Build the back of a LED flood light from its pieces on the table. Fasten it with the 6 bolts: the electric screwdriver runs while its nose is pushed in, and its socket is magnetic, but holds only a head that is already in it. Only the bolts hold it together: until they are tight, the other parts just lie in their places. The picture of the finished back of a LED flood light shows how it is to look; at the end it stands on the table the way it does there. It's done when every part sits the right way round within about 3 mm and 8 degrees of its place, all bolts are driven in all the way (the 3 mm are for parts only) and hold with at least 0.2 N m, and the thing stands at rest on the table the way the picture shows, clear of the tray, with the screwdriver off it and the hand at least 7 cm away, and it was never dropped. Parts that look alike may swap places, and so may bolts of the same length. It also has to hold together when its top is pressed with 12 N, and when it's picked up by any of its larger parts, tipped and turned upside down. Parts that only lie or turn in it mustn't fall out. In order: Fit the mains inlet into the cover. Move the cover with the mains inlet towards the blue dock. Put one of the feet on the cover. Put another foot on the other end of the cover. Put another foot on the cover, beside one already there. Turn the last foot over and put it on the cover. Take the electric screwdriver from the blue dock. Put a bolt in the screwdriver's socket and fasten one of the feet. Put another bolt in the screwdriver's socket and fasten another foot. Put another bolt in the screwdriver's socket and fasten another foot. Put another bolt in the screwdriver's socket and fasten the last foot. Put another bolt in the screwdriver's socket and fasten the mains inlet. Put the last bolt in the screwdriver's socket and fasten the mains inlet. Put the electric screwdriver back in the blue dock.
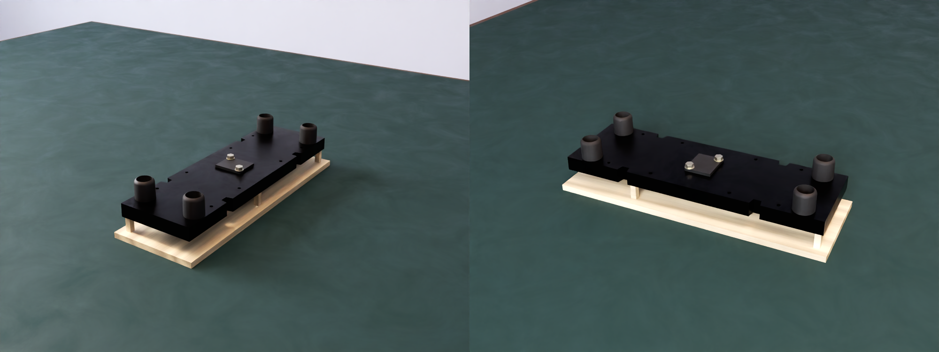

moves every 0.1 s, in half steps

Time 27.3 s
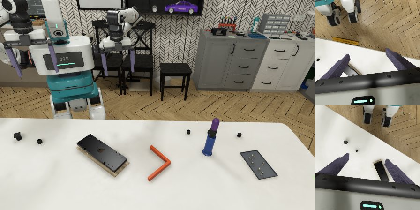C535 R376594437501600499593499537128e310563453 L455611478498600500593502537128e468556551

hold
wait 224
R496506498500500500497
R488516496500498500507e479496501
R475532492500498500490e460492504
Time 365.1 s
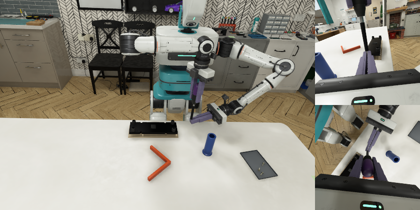C535 R549625441500600498553498415031e475561441 L551662443407517468468501595003e665596473

R500498500500536500500
R500498500500542502500
R500498500500546500500
R500500500500540500500e500484506
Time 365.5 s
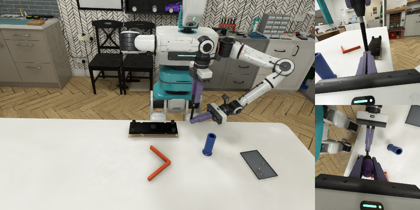C535 R549625441499600498522498403031e475560441 L551661443407516468468501595002e665596473

R498500500500514500500
R500500502500490500500
hold
hold
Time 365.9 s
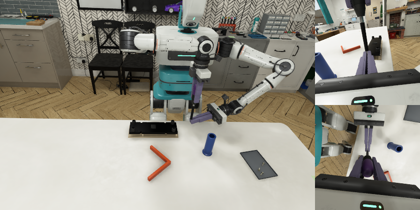C535 R549625441500600498520498402031e475559442 L551662443407517468468501595003e665596473

R500498500500498500500
hold
hold
hold
R500500500500496500500
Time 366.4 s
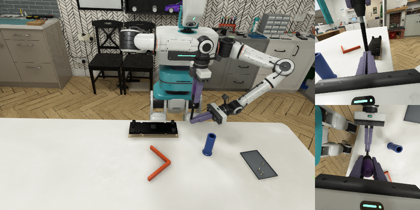C535 R549625441500600498520498402031e475559442 L551661443407516468468501595003e665596473

R500502500500488500500
R500502500500480502500
R500500500500474502500
R500500502500468500500
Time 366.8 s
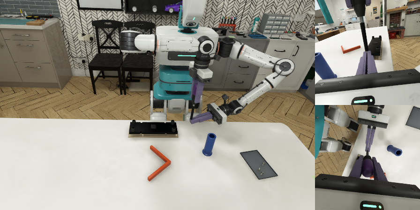C535 R549625441499600498534498406031e475560441 L551661443407517468468501595002e665596473

R498500500500460500500
R498500500500456500500
R500500500500456500500
R500500502500472500500
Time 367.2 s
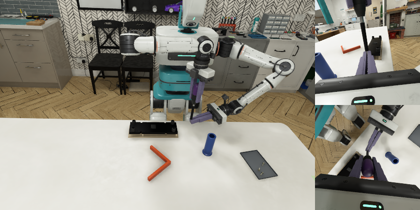C535 R549625441500600498558498418031e475562440 L551661443407517468468501595003e665596473

R500500502500500500500
R500500500500512500500
hold
hold
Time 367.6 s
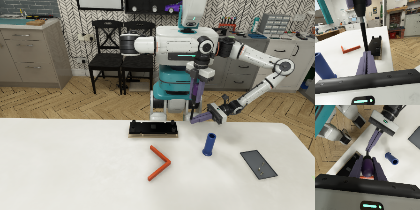C535 R549625441500600498560498420031e475562440 L551661443407517468468501595002e665596473

hold
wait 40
L500500500500500500514
L500500500500500500511
hold
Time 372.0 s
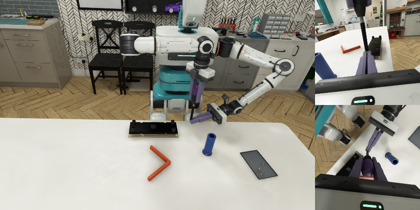C535 R549625441500600498560498420031e475562440 L551661443407517468468501595013e665596473

hold
hold
hold
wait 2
R500496500
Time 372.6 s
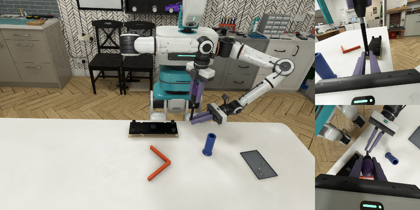C535 R549625441500600498560498420031e475562440 L551661443407517468468501595014e665596473

R502486502
R502476502
R500466502
R498460502
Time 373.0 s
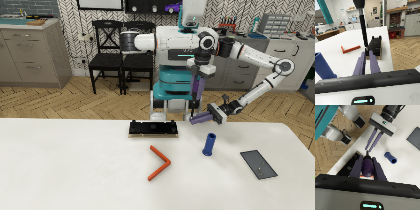C535 R549620441500600498560498420031e475560441 L551661443407517468468501595014e665596473

R498464500
R500476500
R500488500
hold
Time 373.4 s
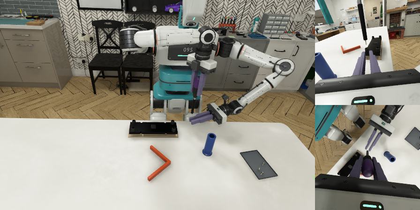C535 R549615441500600498560498420031e475558442 L551661443407517468468501595014e665596473

R500498500
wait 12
R494498500500506500500
R484500499500514500500
R468502501500526500500 L492500500500502500500
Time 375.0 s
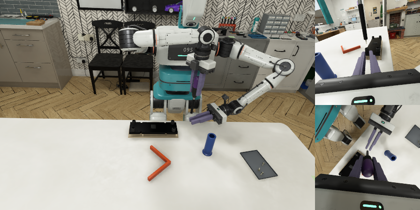C535 R548616441500600498556498417031e473558442 L551661443407517468468501595014e665596473

R448504502502540500500e450492512 L478500499500504496500
R428506502502554500500 L454500498500506490500
R412506503500566500500 L430498500502510486500
R404504505500572502500 L412498499503514484500
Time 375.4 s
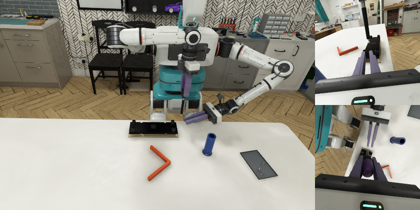C535 R533617442500600498520498402031e458557446 L541661442406522473473502596014e661597468

R404502507502574502500 L404500497503518482500
R406504505502576502500 L400500495503518480500e430502438
R404506505500578502500 L398496497503518480500
R404506505500576502500 L408502499503518484500e426510452
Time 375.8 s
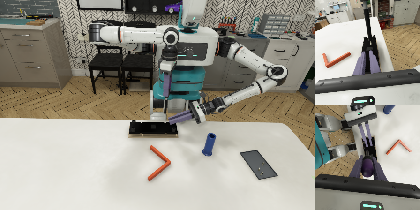C535 R512618444499600499463499407031e438557456 L520661441408536487487503599014e645598454

R404504503500576500500 L426514498502514488500e451554482
R404504503500576500500 L454528496502508492500e474574505
R404504505500576502500 L484536495
R406504507500576502500 L500534498500500500500
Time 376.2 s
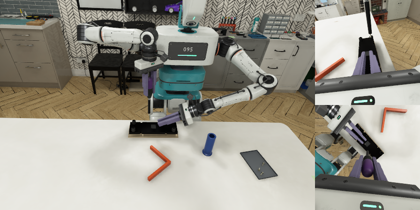C535 R491620446499600500418499442031e421562471 L508666441409542494494502600014e638610453

R408504505500574502500 L504524498
R422514503502562502500 L504512498
R446528502502542502500
R470536501500524502500
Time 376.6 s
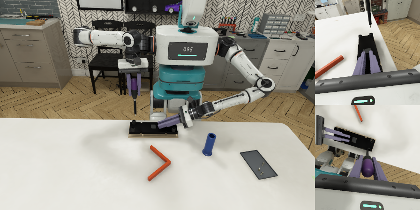C535 R475624447499600501401499484031e411570484 L509668441409541494494502600014e638615456

R490532500
R498522498
R500510498500500500500
hold
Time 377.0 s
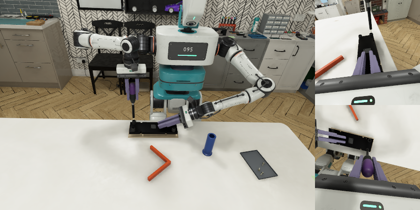C535 R473629447498600501401499489031e410573486 L509668441409541494494502600014e638615456

hold
hold
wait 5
R500502500
R502508500
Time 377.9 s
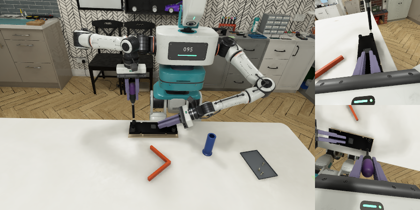C535 R473629447499600500401499489031e410573486 L509668441409541494494502600014e638615456

R502514500e500498502
R502518500
R500514500
R500510500
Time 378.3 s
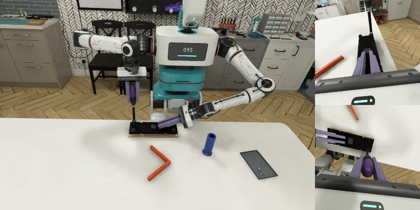C535 R474632447499600501401499489031e410573486 L509668441409541494494502600014e638615455

R500506500
R500506500
R500504500
R500502500
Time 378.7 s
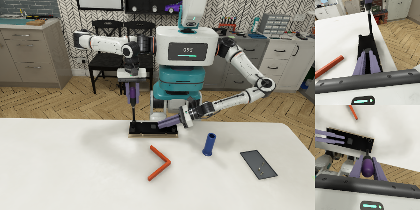C535 R474634447498600500401499489031e410573486 L509668441409541494494502600014e638615455

R500500500
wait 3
R500500500
hold
R498502500
R498504500
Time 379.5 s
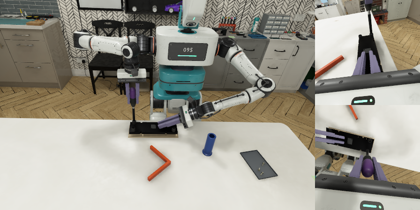C535 R474635447499600501401499489031e410574486 L509668441409541494494502600014e638615455

R500506500
R500506498
hold
R500500500
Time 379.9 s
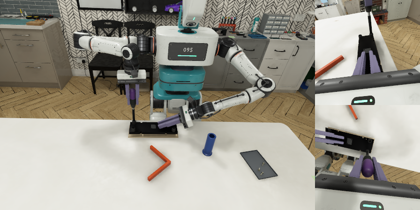C535 R474636447499600500401499489031e410574486 L509668441409541494494502600014e638615455

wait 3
R500502500
R500504500
R500508500
hold
R500508500
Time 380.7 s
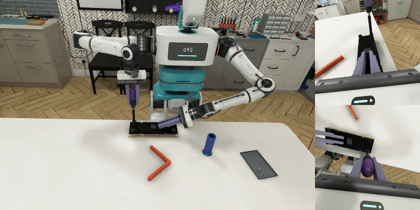C535 R474636447498600500401499489031e410574486 L509668441409541494494502600014e638615455

hold
R500508500
hold
R500508500
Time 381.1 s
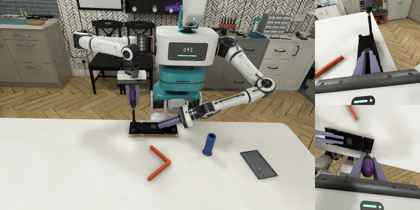C535 R474637447498600500401498489031e410574486 L509668441409541494494502600014e638615455

hold
R498508500
hold
R500508500
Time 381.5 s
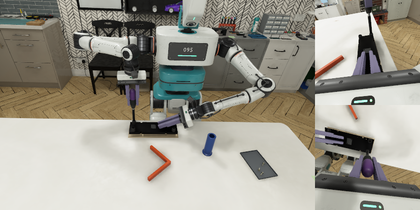C535 R473637447499600500401499489031e410575486 L509668441409541494494502600014e638615455

R500508500
hold
R500508500
hold
